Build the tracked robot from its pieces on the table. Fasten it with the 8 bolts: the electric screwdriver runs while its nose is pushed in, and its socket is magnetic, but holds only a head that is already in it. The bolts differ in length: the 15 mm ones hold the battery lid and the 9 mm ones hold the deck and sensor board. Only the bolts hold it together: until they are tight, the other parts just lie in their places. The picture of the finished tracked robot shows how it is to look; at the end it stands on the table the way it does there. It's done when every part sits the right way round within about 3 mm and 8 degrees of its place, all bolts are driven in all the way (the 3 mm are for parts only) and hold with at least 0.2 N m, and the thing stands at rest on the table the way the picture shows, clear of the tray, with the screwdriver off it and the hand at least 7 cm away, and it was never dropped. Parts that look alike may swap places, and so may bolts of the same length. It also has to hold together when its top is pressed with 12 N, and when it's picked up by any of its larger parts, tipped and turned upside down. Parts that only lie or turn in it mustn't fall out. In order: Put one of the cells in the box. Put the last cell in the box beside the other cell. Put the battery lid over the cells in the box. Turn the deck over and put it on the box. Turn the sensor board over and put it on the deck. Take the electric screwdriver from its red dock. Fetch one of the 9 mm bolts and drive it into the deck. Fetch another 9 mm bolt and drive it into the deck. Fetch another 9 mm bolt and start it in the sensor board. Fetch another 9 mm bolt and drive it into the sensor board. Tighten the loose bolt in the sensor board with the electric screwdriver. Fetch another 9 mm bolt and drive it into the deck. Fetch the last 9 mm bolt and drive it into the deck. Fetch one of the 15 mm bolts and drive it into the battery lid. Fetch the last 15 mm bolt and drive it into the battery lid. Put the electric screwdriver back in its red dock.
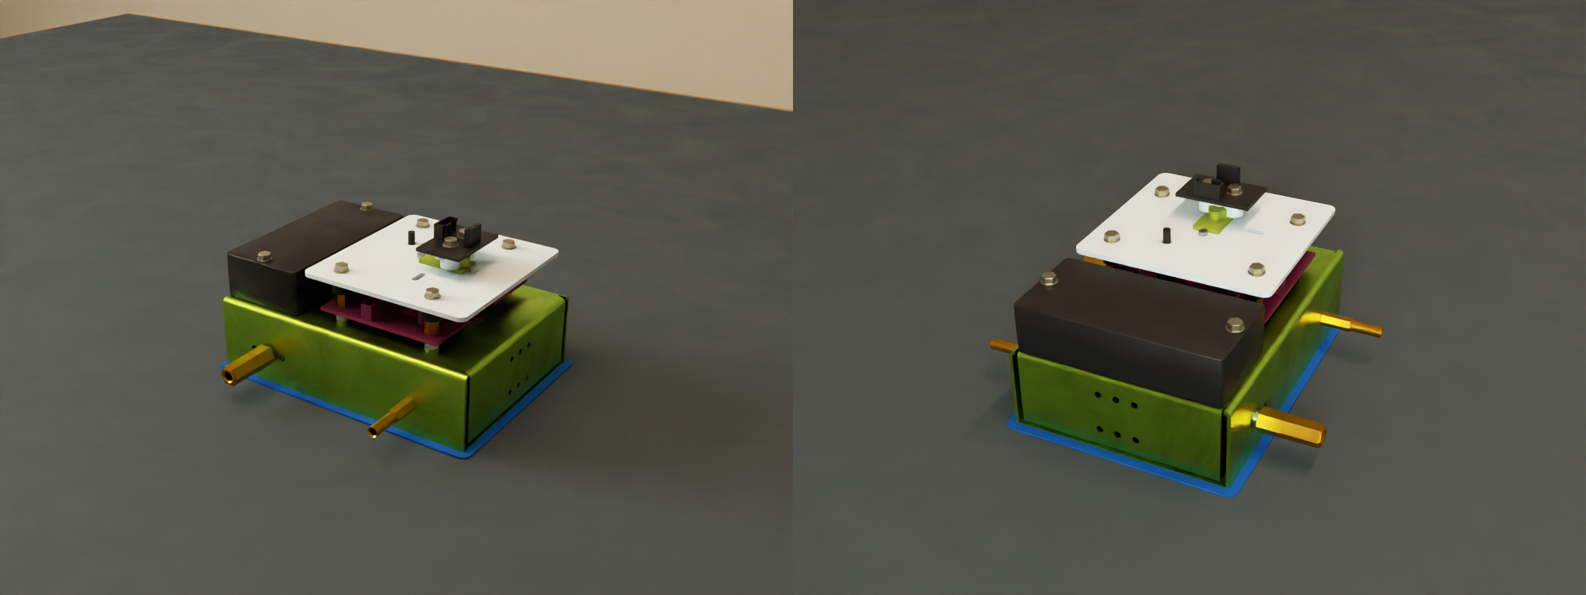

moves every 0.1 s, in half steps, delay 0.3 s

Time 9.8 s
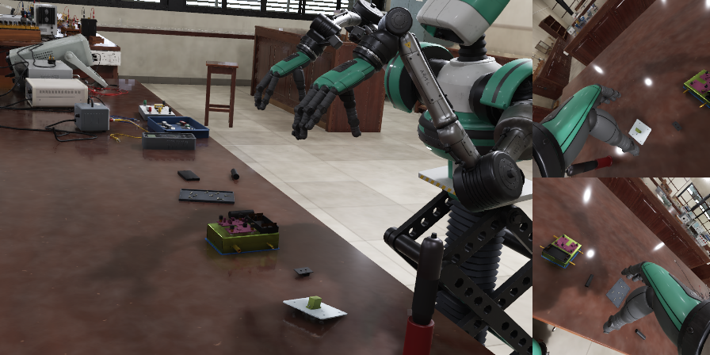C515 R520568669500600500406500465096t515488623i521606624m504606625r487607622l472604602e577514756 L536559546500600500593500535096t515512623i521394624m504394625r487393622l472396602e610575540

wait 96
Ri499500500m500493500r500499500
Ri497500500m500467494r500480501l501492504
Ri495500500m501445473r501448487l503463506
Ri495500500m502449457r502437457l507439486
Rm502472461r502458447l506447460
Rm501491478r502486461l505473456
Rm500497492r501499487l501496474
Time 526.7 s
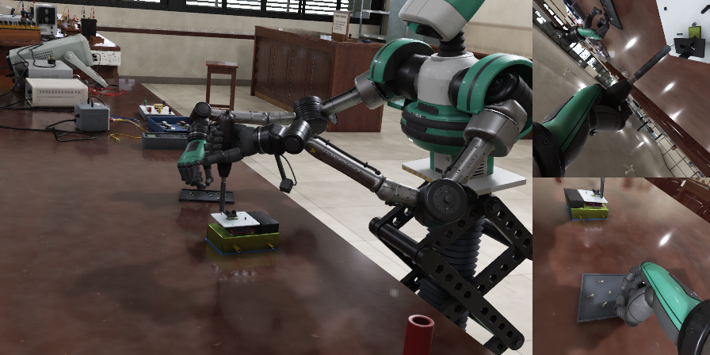C515 R473632688532594491462504408002t518535606i519559608m506544574r490540566l479539559e544585740 L473587601405512472525477406000t535438603i520464570m505465571r491470567l479472566e603600583

L501502501
hold
L501498501
hold
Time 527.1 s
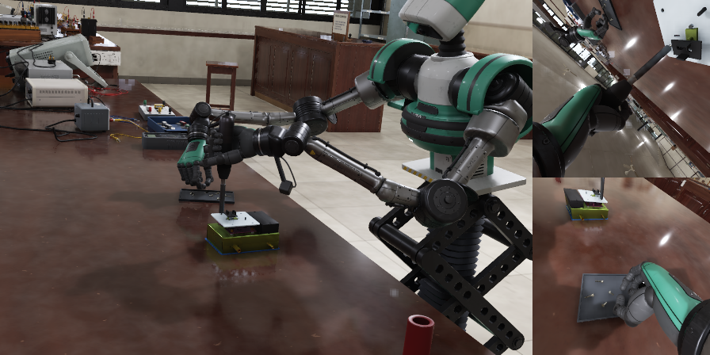C515 R473632688532594491462504408002t518535606i519559608m506544574r490540566l479539559e544585740 L473588601405511472525477406000t535438603i520464570m505465571r491470567l479472566e603600583

Ll498488481
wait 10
L501498499
hold
hold
L503500497
Ll499488481
hold
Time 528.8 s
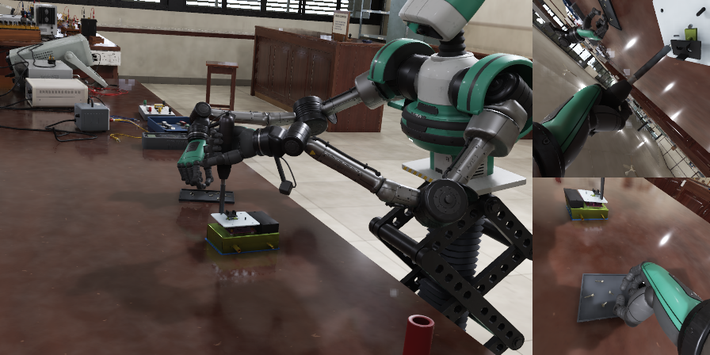C515 R473632688532594491462504408002t518535606i519559608m506544574r490540566l479539559e544585740 L473588601405511472525477406000t535438603i520464570m505465571r491470567l479472566e603600583

L503500500m500490484
hold
L503500503
Ll498488481
L501500504
L500498503
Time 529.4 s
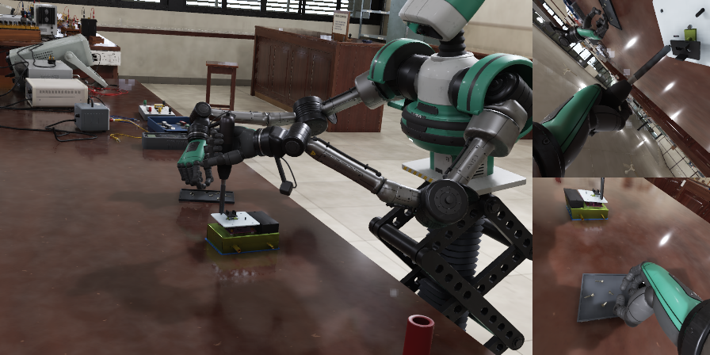C515 R473632688532594490462504408002t518535606i519559608m506544574r490540566l479539559e544585740 L473588600405511472525478406000t535438603i520464570m506465570r491470567l479472566e603600583

L500498503
L499498501
L499498501
L500498500
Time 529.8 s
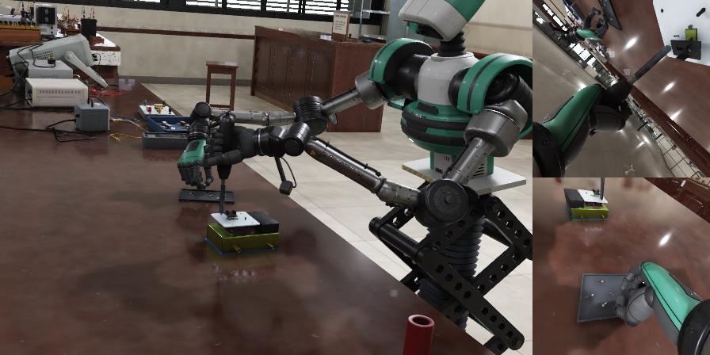C515 R473632688532594491462504408002t518535606i519559608m506544574r490540566l479539559e544585740 L473588601405511472525477406000t535438603i520464570m506465570r491470567l479472566e603600583

L499498499
L500498497
hold
L503498497
hold
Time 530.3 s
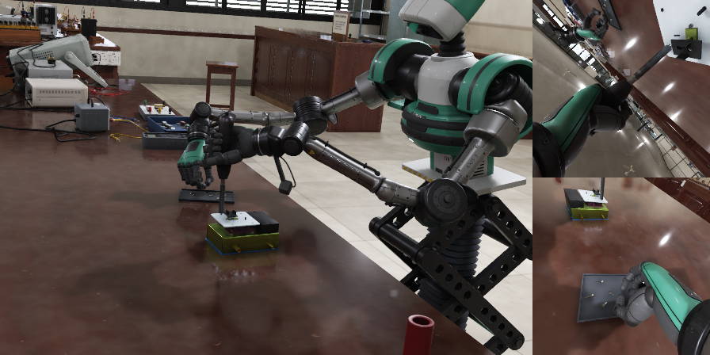C515 R473632688532594491462504408002t518535606i519559608m506544574r490540566l479539559e544585740 L473588601405512472525477406000t535438603i520464570m506465570r491470567l479472566e602600583

L504498499m499490485
L504500502500500500500
hold
L501500504
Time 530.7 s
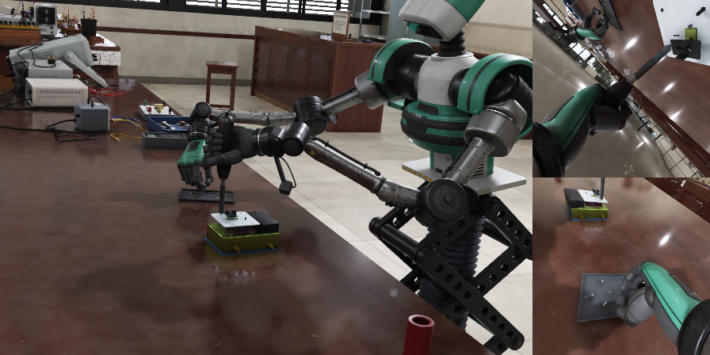C515 R473632688532594490462504408002t518535606i519559608m506544574r490540566l479539559e544585740 L473588601405512472525478406000t535438603i520464570m506465570r491470567l479472566e603600583

L500500503
L500500500
Lm500490485
hold
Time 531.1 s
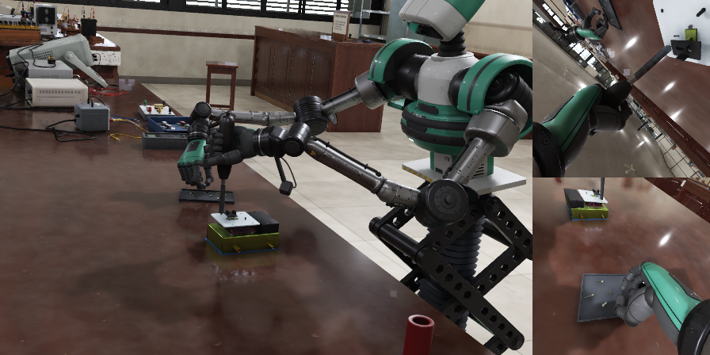C515 R473632688532594491462504408002t518535606i519559608m506544574r490540566l479539559e544585740 L473588601405511472525477406000t535438603i520464570m505465570r491470567l479472566e603600583

hold
hold
Le505432405
hold
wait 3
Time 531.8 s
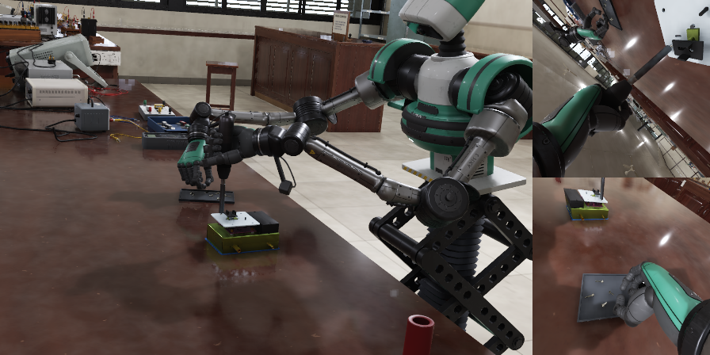C515 R473632688532594490462504408002t518535606i519559608m506544574r490540566l479539559e544586740 L473588601405511472525476406000t535438603i520464570m505465570r491470567l479472566e603592572

hold
hold
hold
L500498500
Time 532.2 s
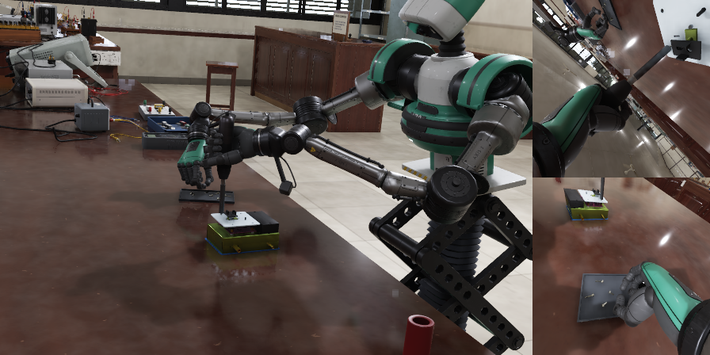C515 R473632688532594490462504408002t518535606i519559608m506544574r490540566l479539559e544586740 L473588601405512472525477406000t535438603i520464570m505465570r491470567l479472566e603591571

L499498499
hold
L500498497
hold
L503496497
L504498499
hold
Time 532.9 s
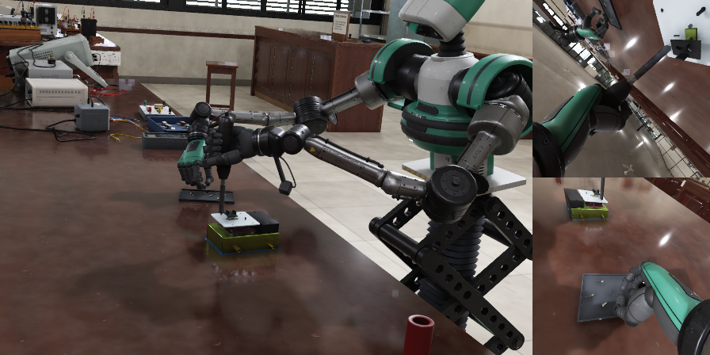C515 R473632688532594490462504408002t518535606i519559608m506544574r490540566l479539559e544586740 L473588600405512472525478406000t535438603i520464570m505465570r491470567l479472566e603591571

L504498502r498490484
hold
L503500503
L501500504
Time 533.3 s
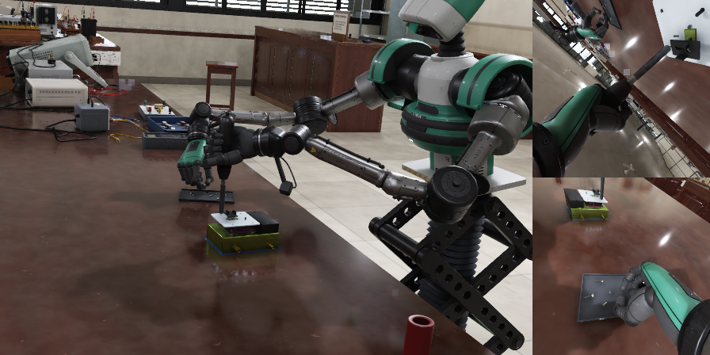C515 R473632688532594490462504408002t518535606i519559608m506544574r490540566l479539559e544586740 L473588600405512472525478406000t535438603i520464570m505465570r491470567l479472566e603591571

hold
L500500503r499490484
L499498501
L499498501
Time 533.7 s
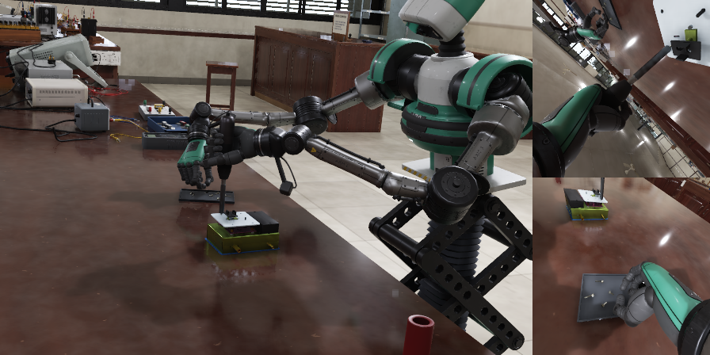C515 R473632688532594491462504408002t518535606i519559608m506544574r490540566l479539559e544586740 L473588601405511472525478406000t535438603i520464570m505465570r491470567l479472566e604592571

hold
L499498499
hold
L500498497
L503498497
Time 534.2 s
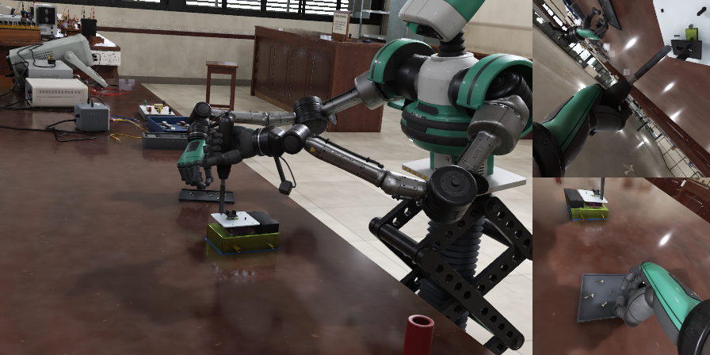C515 R473632688532594491462504408002t518535606i519559608m506544574r490540566l479539559e544586740 L473588601405512472525477406000t535438603i520464570m505465570r491470567l479472566e603591572

hold
L503498500
L503500500
hold
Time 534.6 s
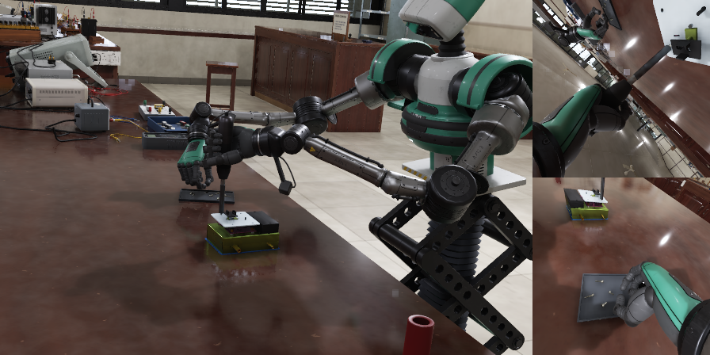C515 R473632688532594490462504408002t518535606i519559608m506544574r490540566l479539559e544586740 L473588601405512472525478406000t535438603i520464570m505465570r491470567l479472566e603591571

L501500501
hold
Lr499490483
hold
hold
Le499442452
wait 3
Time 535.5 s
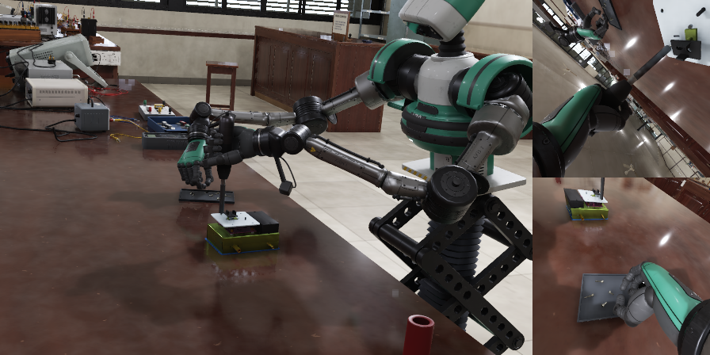C515 R473632688532594490462504408002t518535606i519559608m506544574r490540566l479539559e544586740 L473588601405511472525478406000t535438603i520464570m505465570r491470567l479472566e603591571

hold
hold
hold
Li500492486
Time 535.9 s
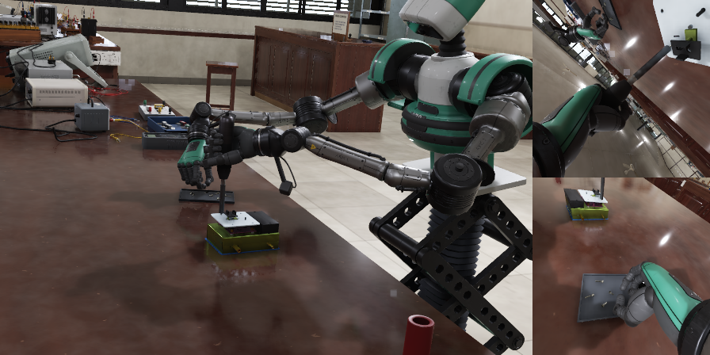C515 R473632688532594490462504408002t518535606i519559608m506544574r490540566l479539559e544585740 L473588601405512472525478406000t535438603i520464570m505465570r491470567l479472566e603584566

hold
hold
Lt499497499
hold
hold
hold
hold
hold
Li501492486
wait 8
Lm500490486
hold
Lr500490483
Li501492486
hold
hold
hold
Lr499490483
hold
hold
L500502500m499490485
L500504500
L500506500
L500506500
L499506501
Lr498490483
L500506500
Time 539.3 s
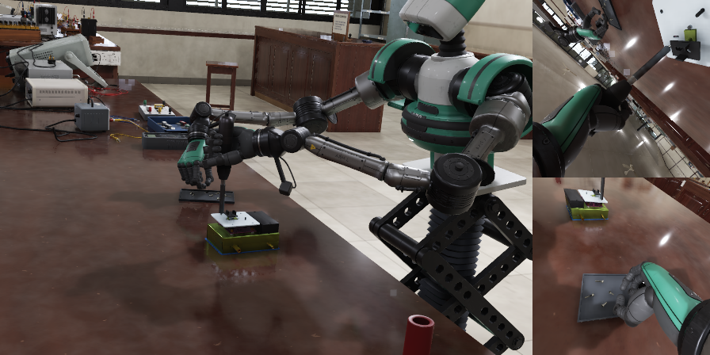C515 R473632688532594490462504408002t518535606i519559608m506544574r490540566l479539559e544585740 L473588601405512472525478406000t535437603i520464570m505465570r491470567l479472566e603584566

L500506500
Lm500490485
L500508500
hold
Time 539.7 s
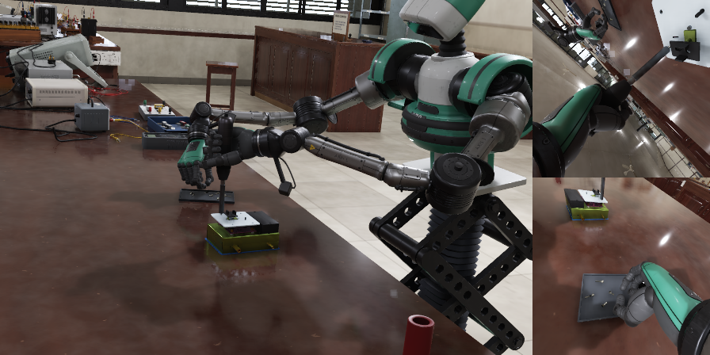C515 R473632688532594490462504408002t518535606i519559608m506544574r490540566l479539559e544585740 L473588601405512472525478406000t535437603i520464570m505465570r491470567l479472566e603584566

Lr499490483
hold
Li502492486
L500508500
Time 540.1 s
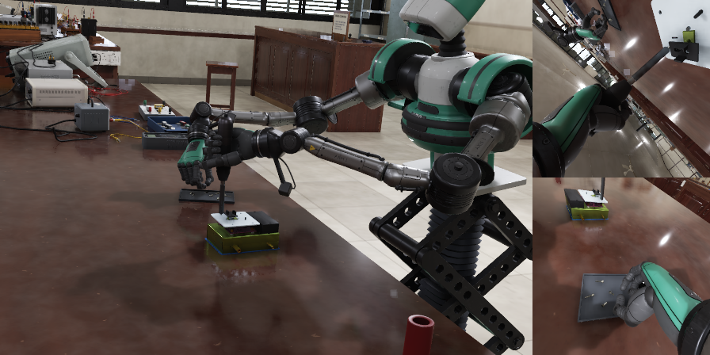C515 R473632688532594490462504408002t518535606i519559608m506544574r490540566l479539559e544585740 L473589601405512472525478406000t535437603i520464570m505465570r491470567l479472566e603584566

hold
hold
Li501492486
hold
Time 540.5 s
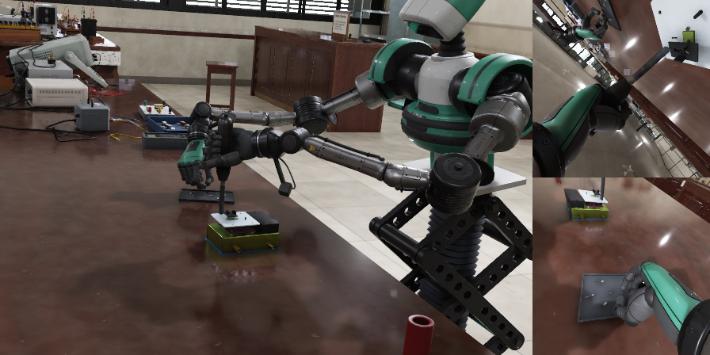C515 R473632688532594490462504408002t518535606i519559608m506544574r490540566l479539559e544585740 L473589600405513472525478406000t536437603i520464570m505465570r491470567l479472566e603584566

L501508501
hold
Lr500490483
hold
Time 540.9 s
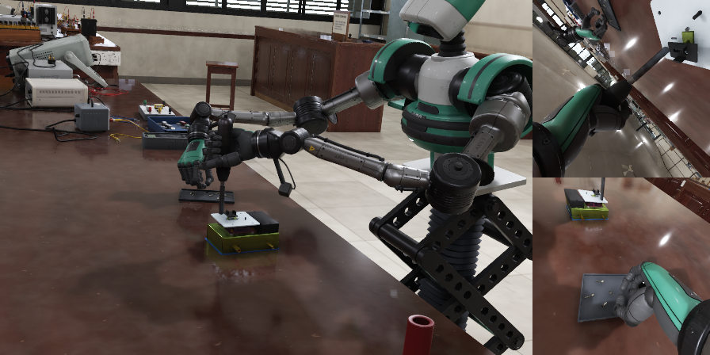C515 R473632688532594490462504408002t518535606i519559608m506544574r490540566l479539559e544585740 L473589600405513472525478406000t536437603i520464570m505465570r491470567l479472566e603584566

hold
L500508500m500490485
hold
hold
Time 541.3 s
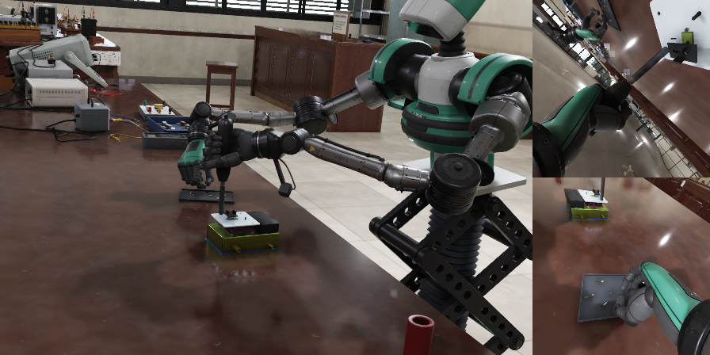C515 R473632688532594490462504408002t518535606i519559608m506544574r490540566l479539559e544585740 L473589601405512472525478406000t536437603i520464570m505465570r491470567l479472566e603584566

hold
Lr499490483
L501508501
hold
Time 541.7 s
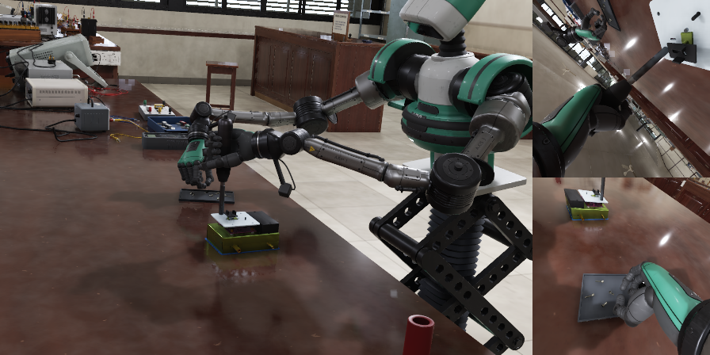C515 R473632688532594490462504408002t518535606i519559608m506544574r490540566l479539559e544585740 L473589601405512472525478406000t536437603i520464570m506465570r492470567l479472566e603584566

hold
hold
L500508500
Li500492486
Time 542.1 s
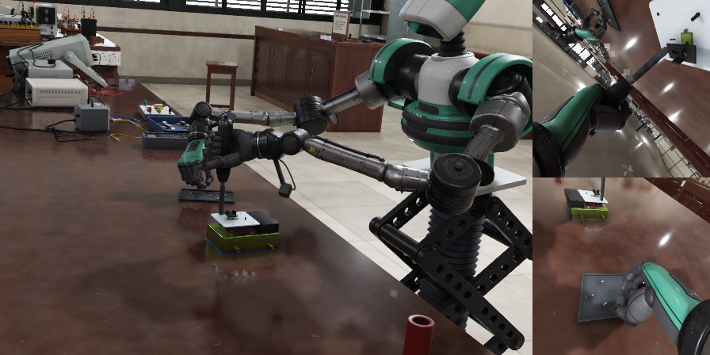C515 R473632688532594490462504408002t518535606i519559608m506544574r490540566l479539559e544585740 L473590601405512472525478406000t536437603i520464570m506465570r491470567l479472566e603584566

Lr498490483
Ll498487482
Li501492486
L500508500
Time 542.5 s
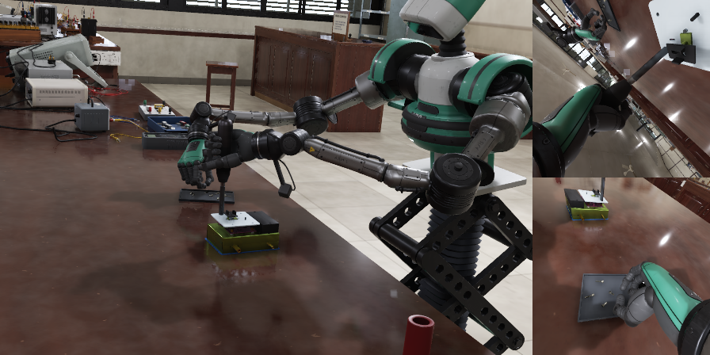C515 R473632688532594490462504408002t518535606i519559608m506544574r490540566l479539559e544585740 L473590600405512472525478406000t536437603i520464570m506466570r491470567l479472566e603584566

Lr499490484
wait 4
Le494428459
L501504501
L504498499
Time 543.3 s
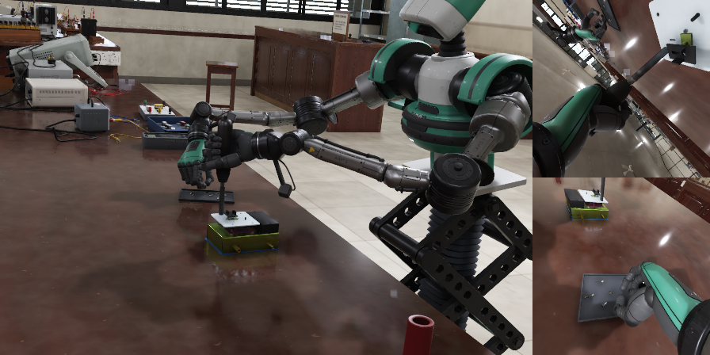C515 R473632688532594490462504408002t518535606i519559608m506544574r490540566l479539559e544585740 L473590601405513472525478406000t535437603i520464570m505465570r491470567l479472566e603584566

L503494500
L503486500l499488482
L503480500
L504470502
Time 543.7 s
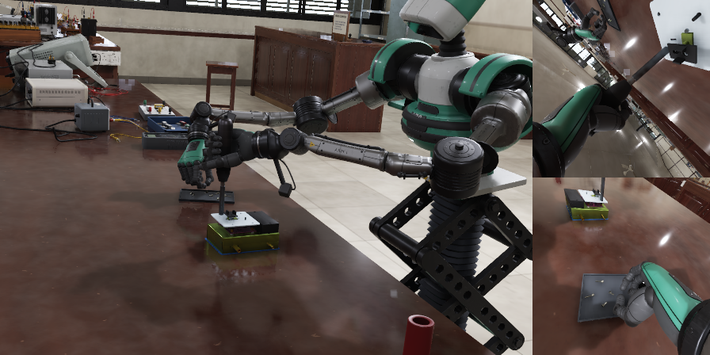C515 R473632688532594490462504408002t518535606i519559608m506544574r490540566l479539559e544585740 L473589601405512472525477406000t535437603i520464570m505465570r491470567l479471566e601575561

L504472502r499490484l498488482
hold
hold
hold
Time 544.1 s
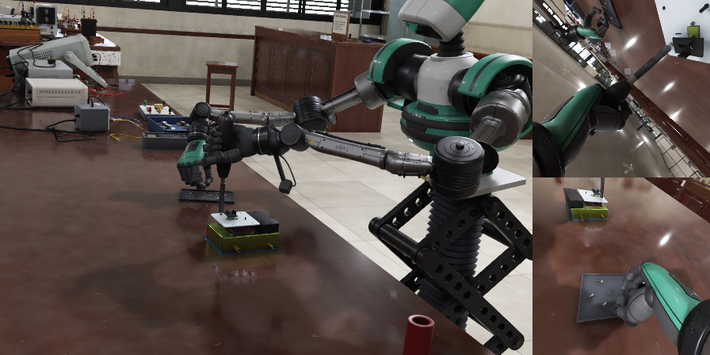C515 R473632688532594491462504408002t518535606i519559608m506544574r490540566l479539559e544585740 L473586601405512472525477406000t535437603i520464570m506465570r491470567l479471566e602574560

hold
L501496501
hold
hold
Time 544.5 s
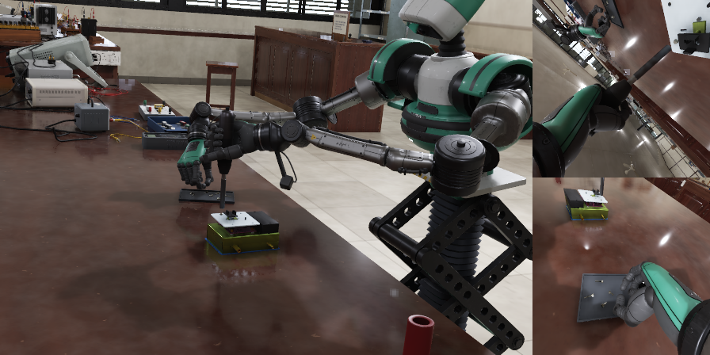C515 R473632688532594491462504408002t518535606i519559608m506544574r490540566l479539559e544585740 L473585601405511472525477406000t535437603i520464570m506465570r491470567l479471566e602573560

hold
hold
Lr499490483
hold
hold
Ll498488481
hold
hold
Li502492486
hold
hold
Li501492486
hold
hold
Ll499488481
hold
hold
Lm499490486l498488481
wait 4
L500486500
L500470500
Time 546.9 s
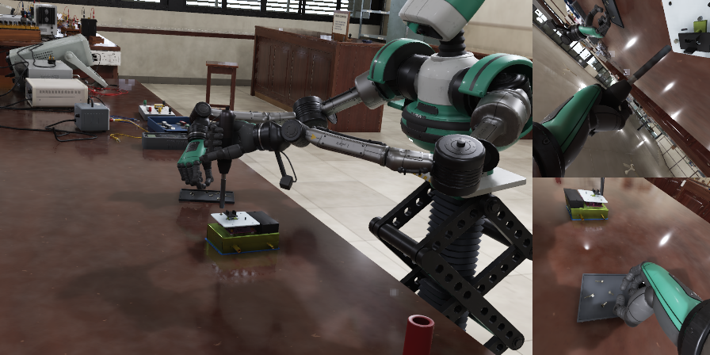C515 R473632688532594491462504408002t518535606i519559608m506544574r490540566l479539559e544585740 L473585601405511472525477406000t536437603i520464570m505465570r491470567l479471566e602573560

L500454508i500492486
L499448517
L497450541
L496454566
L495458586
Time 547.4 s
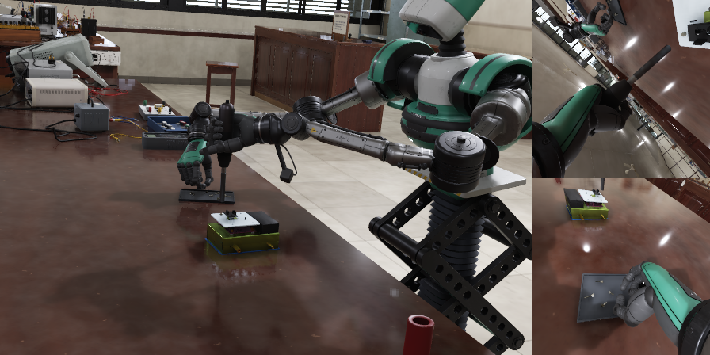C515 R473632688532594491462504408002t518535606i519559608m506544574r490540566l479539559e544585740 L473580601405511472525477406000t536437603i520464570m505465570r491470567l479471566e601571559

L494460588i501492486
L497462588501500501500
L498460586m500490485
L497462588
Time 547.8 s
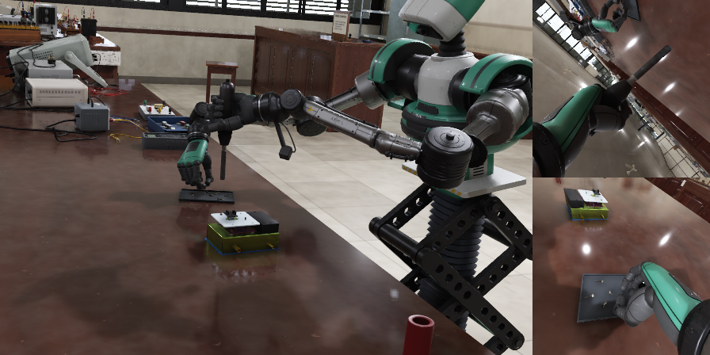C515 R473632688532594491462504408002t518535606i519559608m506544574r490540566l479539559e544585740 L472570613405512472525477406000t535437603i519464570m505465570r491470567l479471566e595571564

L497460588
L497464585
L500464579
L499472564
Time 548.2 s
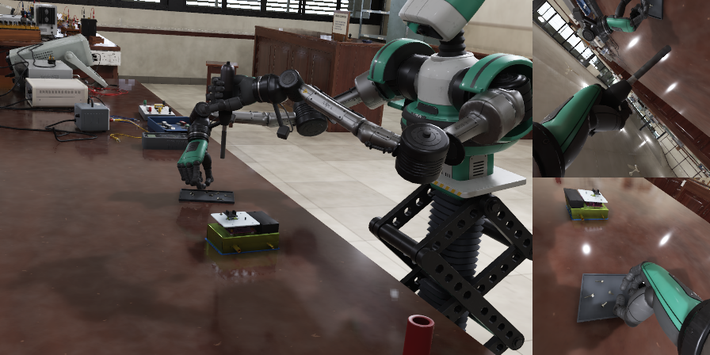C515 R473632688532594491462504408002t518535606i519559608m506544574r490540566l479539559e544585740 L470562634405511472525478406000t535437603i520464570m505465570r491470567l479472566e584571577

L498478542
L499488523
hold
hold
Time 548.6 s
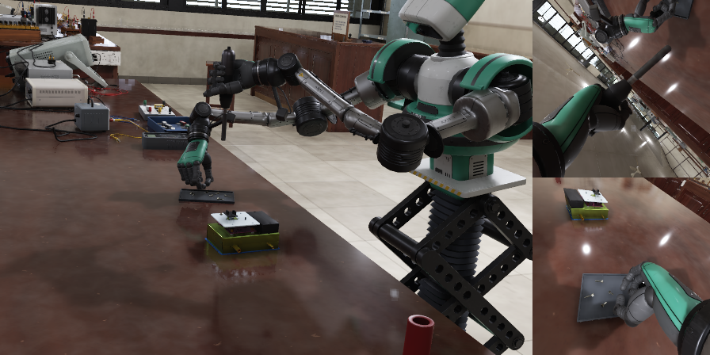C515 R473632688532594491462504408002t518535606i519559608m506544574r490540566l479539559e544585740 L469555649405511472525478406000t535437603i520464570m505465570r491470567l479472566e578568587

hold
hold
hold
hold
hold
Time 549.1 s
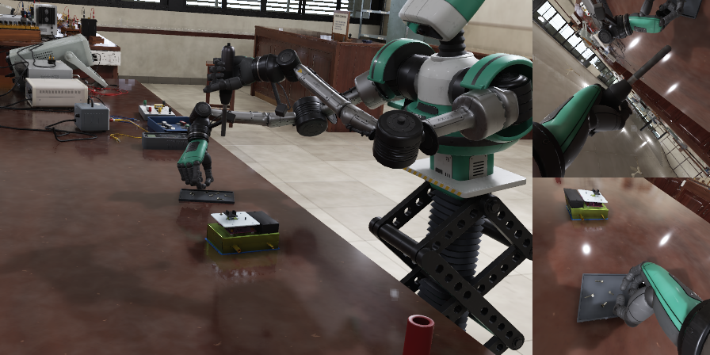C515 R473632688532594490462504408002t518535606i519559608m506544574r490540566l479539559e544585740 L469554651405510472525478406000t536437603i520464570m506465570r491470567l479472566e577568587

hold
hold
Li502492486
hold
hold
hold
Lm500490485
hold
Li501492486
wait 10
Li500492486
hold
hold
hold
hold
Lr498490483
hold
Li501492486
hold
hold
Lr499490483
hold
hold
hold
hold
hold
hold
hold
Li502493486
hold
hold
hold
hold
Lm499490485
hold
Li501492486
hold
hold
Lm500490485l498488481
hold
hold
hold
hold
Li501492486
hold
hold
hold
Rt500498500i500501500
R504500499
R507502499500502500500
R509504497
R510504496500502500500 Li500492486
R512504495500502500500
R510502496500502500500
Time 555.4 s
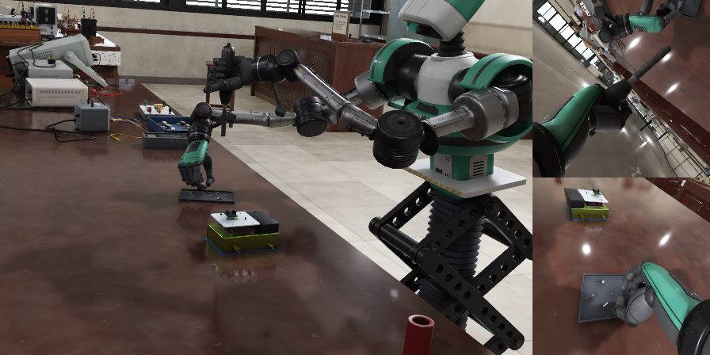C515 R474632688532594490461504408004t518534606i519560608m506544574r490540566l479539559e544586741 L469554651405510472525478406000t536437603i520464570m505465570r491470567l479472566e577568587

R510504496500502500500
R510506496500502500500
R509508497500502500500 Lr499490483
R504508499
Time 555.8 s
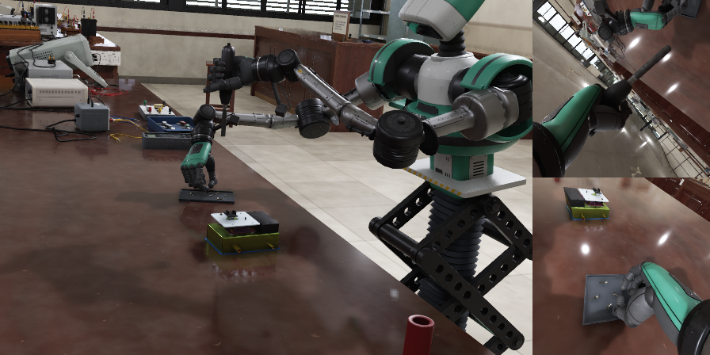C515 R476633687532594490460504409004t518533606i519560608m506544574r490540566l479539559e547588743 L469554651405510472525478406000t535437603i519464570m505465570r491470567l479472566e577568587

R503508500500502500500 Li501493485
R503508500
R503508500
R501508499
